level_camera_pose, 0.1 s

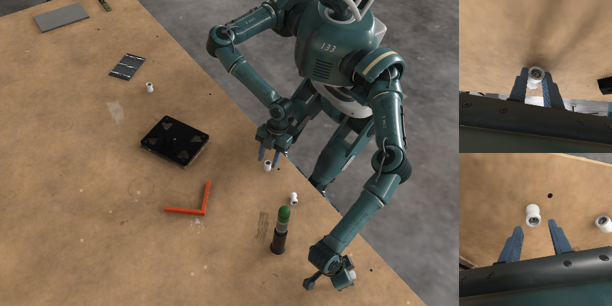R 130 1204 921, -15 96 -23, 83 0 -56, 42. L 338 1236 524, 48 87 14, -27 0 96, 23. Base. Camera 1256, 0 78 62, 100 0 0
R532801480485596477583500444042 L585809381548587514473500596023 B500500500

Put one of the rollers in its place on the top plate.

L585808381548587514473500596015
